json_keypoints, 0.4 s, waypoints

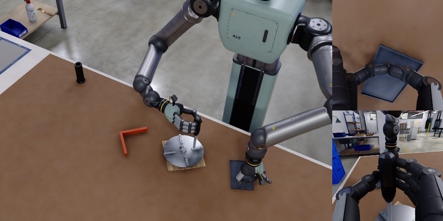R 436 -76 196, 11 99 -3, 99 -11 4, 23, tips 0 -20 144, 23 21 147, 0 20 146, -23 19 147. L 482 207 28, -2 2 -100, 69 -72 -3, 0, tips 0 9 128, 23 -88 140, 0 -5 130, -23 -84 142. Base. Camera 1499 333 1477, -61 -32 -73, -48 88 2
{"right": {"points": [422.7, -195.6, 199.4, 415.2, -74.0, 194.9, 457.7, -78.8, 196.7], "thumb": [0.0, -20.4, 144.3], "index": [23.0, 20.6, 146.5], "middle": [0.0, 20.0, 146.0], "ring": [-23.0, 19.2, 146.8]}, "left": {"points": [484.5, 203.8, 147.6, 488.7, 199.3, 27.4, 474.9, 213.7, 28.0], "thumb": [0.0, 9.1, 128.3], "index": [23.0, -88.2, 140.5], "middle": [0.0, -5.2, 130.1], "ring": [-23.0, -84.3, 141.8]}, "base": [0.0, 0.0, 0.000]}

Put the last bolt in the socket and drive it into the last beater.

{"right": {"points": [420.8, -194.3, 216.7, 420.9, -73.6, 212.4, 448.3, -76.7, 213.9], "thumb": [0.0, 4.8, 132.6], "index": [23.0, 3.7, 140.6], "middle": [0.0, 5.1, 141.0], "ring": [-23.0, 3.3, 141.8]}, "left": {"points": [488.3, 203.2, 190.5, 492.6, 198.9, 70.3, 478.2, 212.7, 70.9], "thumb": [0.0, 6.1, 126.3], "index": [23.0, -92.1, 137.6], "middle": [0.0, -2.5, 128.9], "ring": [-23.0, -84.4, 141.7]}, "base": [0.1, 0.1, 0.000]}
